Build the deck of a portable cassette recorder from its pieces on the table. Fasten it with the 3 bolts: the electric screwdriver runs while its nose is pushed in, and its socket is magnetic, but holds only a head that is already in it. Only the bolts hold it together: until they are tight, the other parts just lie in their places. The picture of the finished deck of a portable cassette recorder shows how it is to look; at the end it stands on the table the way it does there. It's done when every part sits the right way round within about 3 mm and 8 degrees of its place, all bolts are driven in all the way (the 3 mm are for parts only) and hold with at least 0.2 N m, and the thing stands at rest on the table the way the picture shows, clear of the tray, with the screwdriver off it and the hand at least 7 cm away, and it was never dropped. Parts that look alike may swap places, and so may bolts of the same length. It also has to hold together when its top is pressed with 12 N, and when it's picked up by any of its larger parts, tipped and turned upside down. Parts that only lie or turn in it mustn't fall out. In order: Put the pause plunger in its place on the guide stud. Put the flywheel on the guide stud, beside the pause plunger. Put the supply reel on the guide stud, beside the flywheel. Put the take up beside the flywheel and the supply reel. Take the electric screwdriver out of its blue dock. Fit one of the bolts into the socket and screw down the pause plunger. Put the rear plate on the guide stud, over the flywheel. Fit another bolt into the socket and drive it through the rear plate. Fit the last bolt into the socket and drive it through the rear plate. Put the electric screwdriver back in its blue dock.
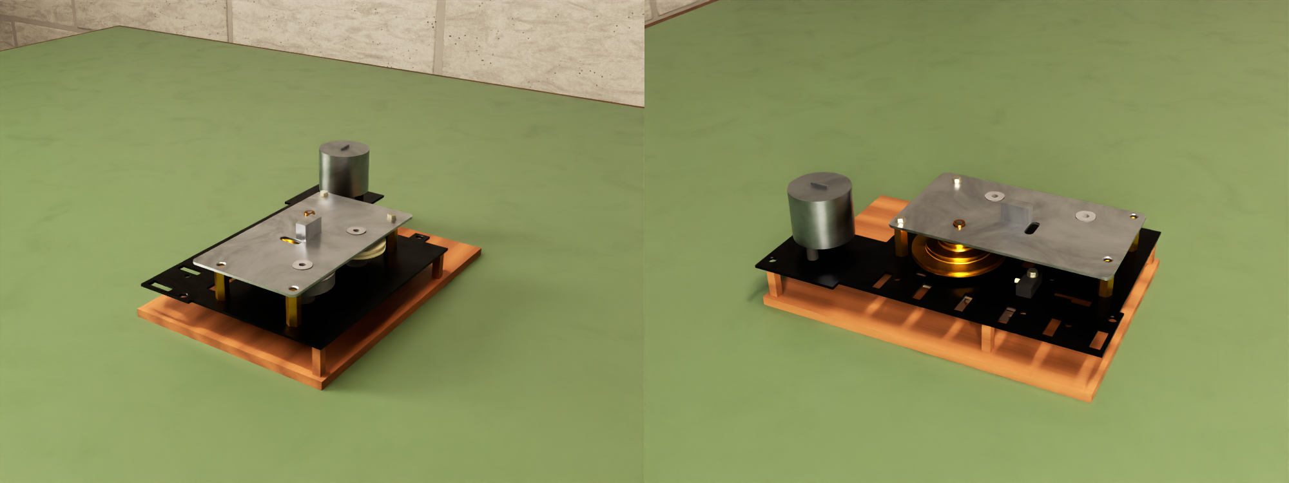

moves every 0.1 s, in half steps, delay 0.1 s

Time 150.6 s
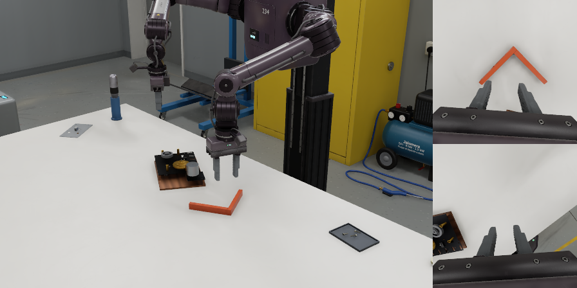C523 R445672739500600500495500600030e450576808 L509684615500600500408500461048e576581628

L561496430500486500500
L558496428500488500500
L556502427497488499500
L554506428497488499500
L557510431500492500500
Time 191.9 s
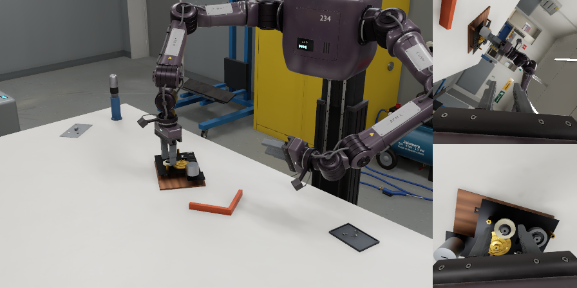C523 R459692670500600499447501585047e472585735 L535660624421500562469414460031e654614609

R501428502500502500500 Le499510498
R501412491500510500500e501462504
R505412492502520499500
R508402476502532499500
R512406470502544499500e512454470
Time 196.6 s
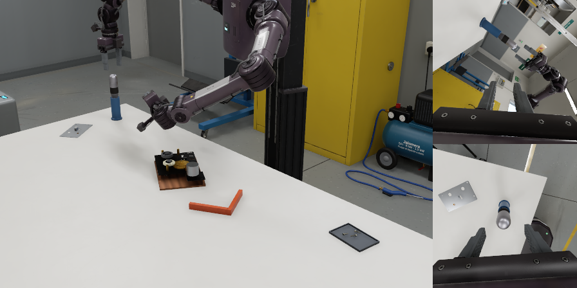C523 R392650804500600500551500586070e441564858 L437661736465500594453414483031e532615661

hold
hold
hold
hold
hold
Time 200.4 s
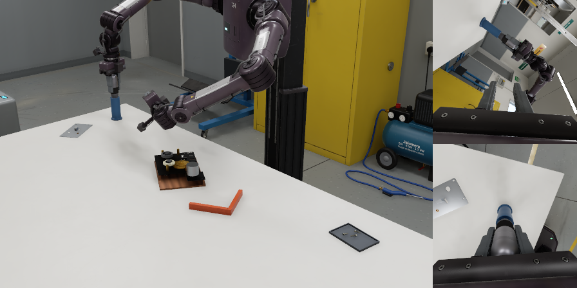C523 R391675803500600500551499586035e437576854 L437661736465500594453414483031e532615661

hold
hold
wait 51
R502498499 L504500499499500498500
R502492499 L508500488496500495500
R502480499 L514502475492500490500
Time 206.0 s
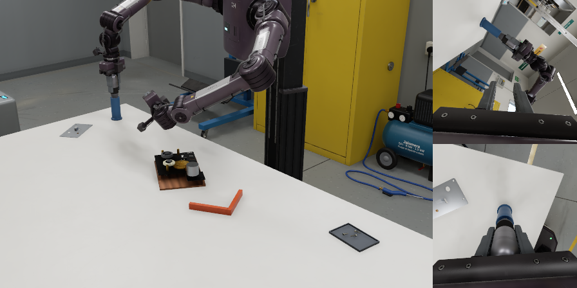C523 R391675803500600501551499586035e437576854 L437661735465501594452414483031e533614661

R502458499e504478499 L525506458487498482500
R503440501 L535508441479498474500
R503428503 L542510426475498469500
R501422502 L544512419474496465500
R502422499 L545514416473492463500
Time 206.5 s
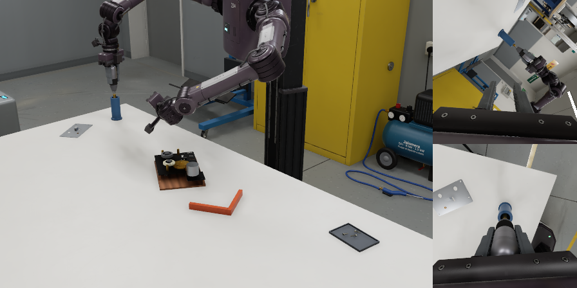C523 R391662803500600500551500586035e440568856 L445663720466525590434425496031e542602655

R504426499e508464493 L546514414471490464500
R504440500e509462490 L548514413469490465500
R503458503 L551512414469488465500
R501476504e503484490 L549510415470486466500
L548510413470486466500
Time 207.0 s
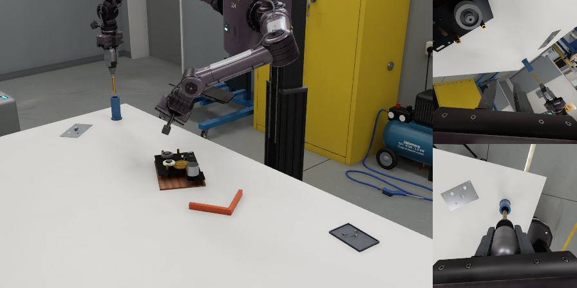C523 R392646803500600500551500586035e442560856 L458667695471559575412452504031e551592654

R501496502 L547510409470484466500
L548510407469482469500
L549510409468480472500
L549510410466480472500
L551508410466478472500
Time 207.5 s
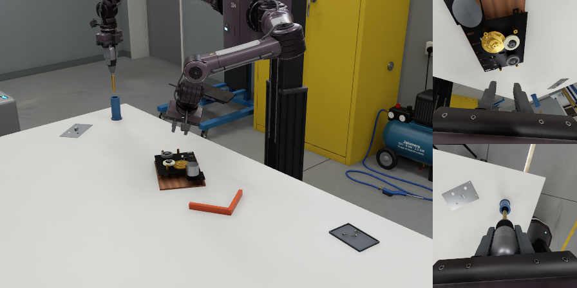C523 R391646803500600500551499586035e442560856 L471670670481585550402479497031e555588654

L549508409467476474500e500488500
L549508410465478477500
L549504409464478479500
R503496501 L547506409465476481500
L544512413468478484500
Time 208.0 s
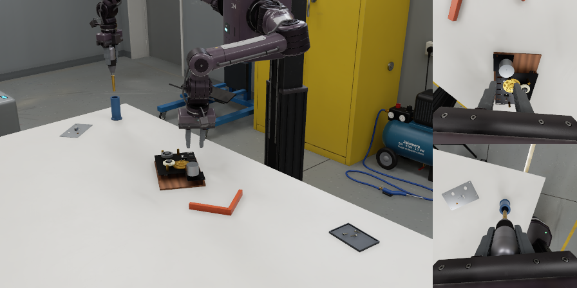C523 R391646803500600500551499586035e442560856 L484672645494598517402497479031e558586654

L544522419477484490500
L542532426485490493500
L535536435490494495500
L526532449
L518522468
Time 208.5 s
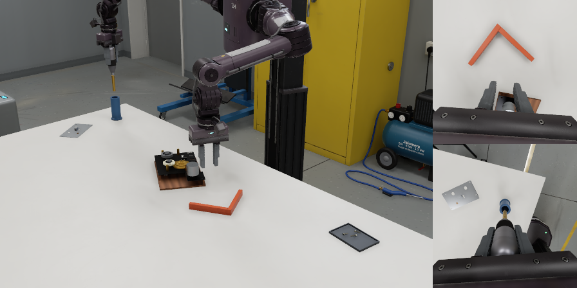C523 R391646803500600500551500586035e442560856 L495680624500600501405501468031e558588654

L510512481
L506504493
L503500501498500501500
hold
hold
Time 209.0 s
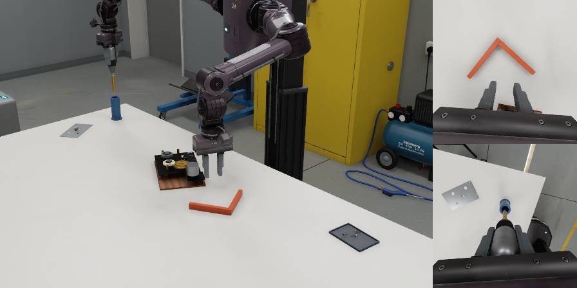C523 R391646803500600500551499586035e442560856 L497683620500600500405500468031e557588654

hold
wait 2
B499504503
B496514513
B492527527
B488538538
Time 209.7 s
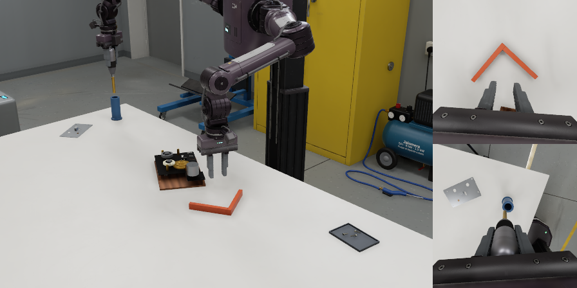C523 R393647794501600500547500588035e443560847 L506682615501600499407500465031e567588650

B486544543
B486544541
B489536534
B493524523
B497510511
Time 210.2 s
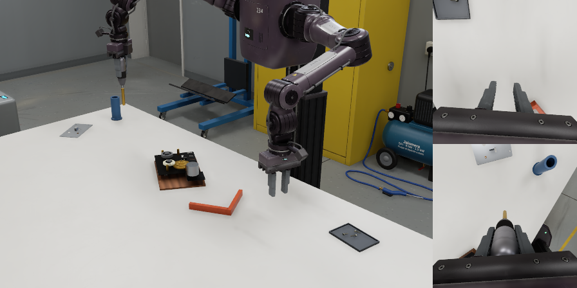C523 R411645753499600501534499594035e450560815 L547684592499600501412500452031e600588637

B499508509
B498518518
B497532530
B496542539
B495546543
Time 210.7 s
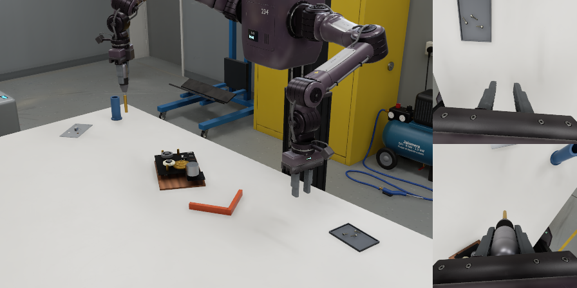C523 R418646731501600500526500596035e454560795 L568682582501600500417500444031e618588631

B495542539
B496533531
B497520519
hold
hold
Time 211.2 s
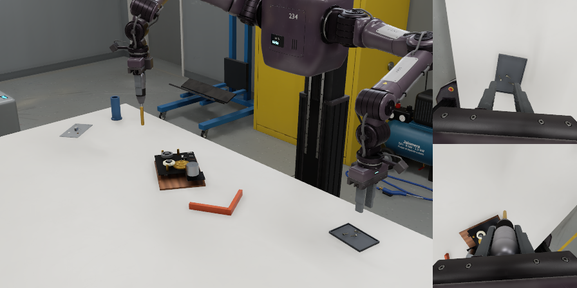C523 R434645705500600501517499599035e462561773 L598683571500600500423500436031e642588625

hold
hold
hold
hold
hold
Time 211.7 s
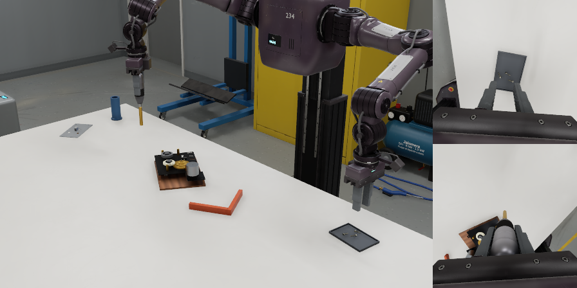C523 R433645705500600501517499599035e461560773 L597683571500600500423500436031e641588625

hold
hold
hold
hold
hold
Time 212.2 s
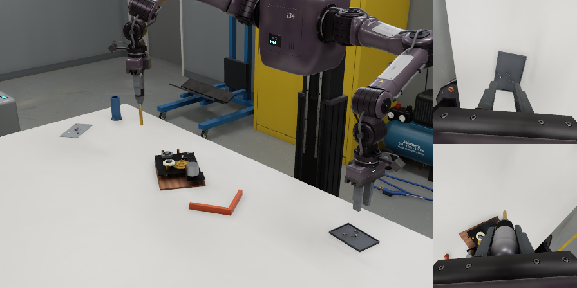C523 R433646705500600501517499599035e461560773 L596683572500600500423500437031e641588625

hold
hold
hold
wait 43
L501500504500496500478
L499504503500490500500
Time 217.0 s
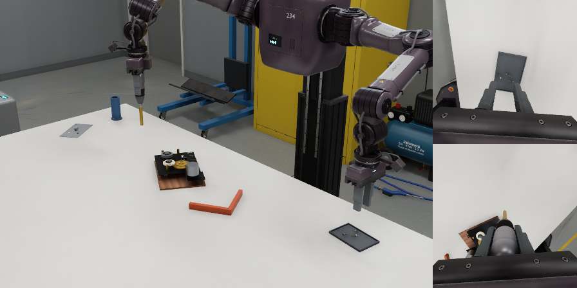C523 R433646705500600501517499599035e462560773 L596683572500600500424500436031e641588625

L494508502500480500500
L493514503500466500500
L493522503498454501500
L490528502498446501500
L488530502500440500500
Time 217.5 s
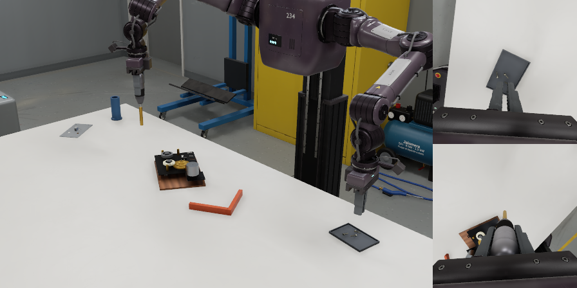C523 R433646705500600501517499599035e461560773 L594689572500600500451500413007e639590624

L488530502500438500500
L491528504500442500500
L493526503500448500500
L493520503498458501500
L494512502498472501500
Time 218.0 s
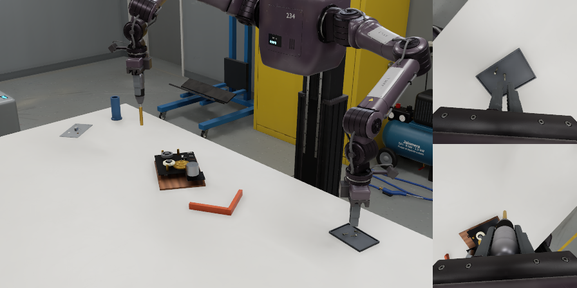C523 R433646705500600501517499599035e462560773 L591697572500600500501500400007e634594622

L499506503500484500500
hold
hold
hold
hold
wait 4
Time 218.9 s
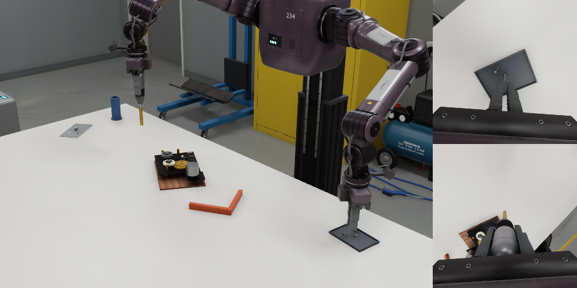C523 R433646705500600501517499599035e462560773 L591698572500600500508500400007e634594622

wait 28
L499500503
L499506503500502500500
L500514504
L501522504500504500500
L501526504
L501524502
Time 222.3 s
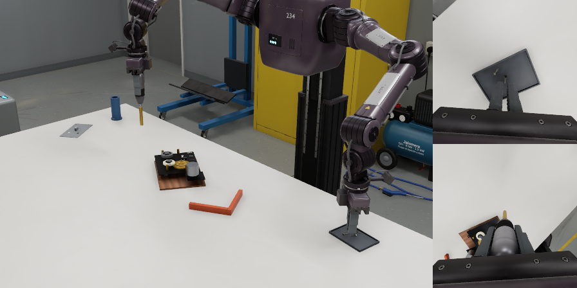C523 R433646705500600501517499599035e462560773 L591703572500600500505500400007e632596622

L501518502500502500500
L500510504
L500508504e488498496
hold
L501504504500500500493
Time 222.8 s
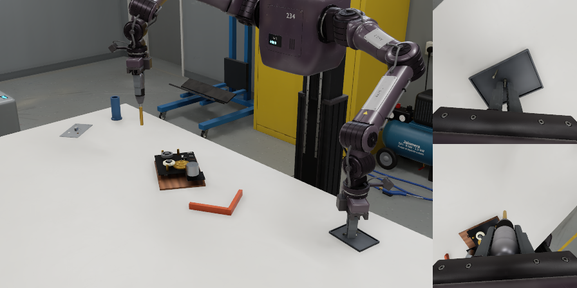C523 R433646706500600500517500599035e462561773 L591706572500600500505500400007e630596621

hold
hold
L501506502
hold
hold
hold
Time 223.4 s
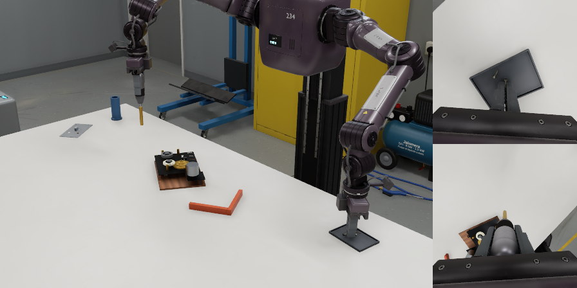C523 R433646706500600500517500599035e462561772 L591705572500600501505501400002e630596621

hold
L501506502
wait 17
R506496498 L501504502
R512494493501500497500e503492486 L501496502
R524494484500500494500e506486476 L501482502
R541494474500500489500 L501460504
